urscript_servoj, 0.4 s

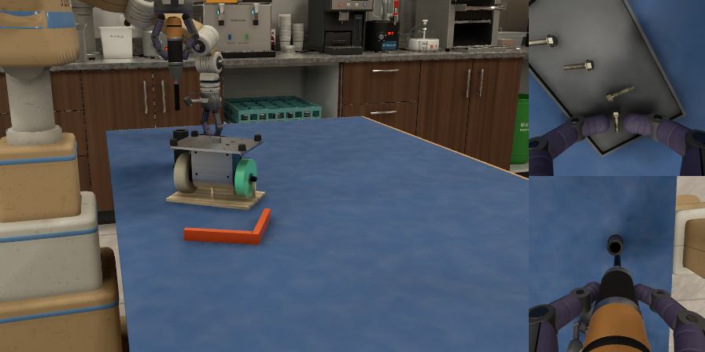R joints 120 -5 -107 91 -69 29 15, 351 -31 1043, 0 -1 -100, -99 13 0, 30, tips 0 -23 146, 0 23 146. L joints 75 5 -127 29 -54 23 52, 493 262 762, 1 0 -100, -25 97 0, 12, tips 0 14 130, 0 -14 131. Torso joints 544. Base. Camera 157 -1473 1139, 27 92 -27, 96 -28 0
servoj([2.0948, -0.0939, -1.8702, 1.5894, -1.2113, 0.4987, 0.2551]) # right
rq_move(195) # right
set_thumb([0.000, -0.023, 0.146]) # right
set_index([0.000, 0.023, 0.146]) # right
servoj([1.3041, 0.0824, -2.2187, 0.5135, -0.9472, 0.3930, 0.9065]) # left
rq_move(231) # left
set_thumb([0.000, 0.014, 0.130]) # left
set_index([0.000, -0.014, 0.131]) # left
set_torso([0.544])
set_base([0.000, 0.000, 0.0000])

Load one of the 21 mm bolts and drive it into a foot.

servoj([2.0965, -0.1284, -1.8714, 1.5594, -1.2015, 0.5052, 0.2646]) # right
rq_move(225) # right
set_thumb([0.000, 0.001, 0.136]) # right
set_index([0.000, -0.011, 0.130]) # right
servoj([1.3054, 0.0842, -2.2165, 0.5165, -0.9483, 0.3910, 0.9067]) # left
set_base([0.000, 0.000, 0.0001])
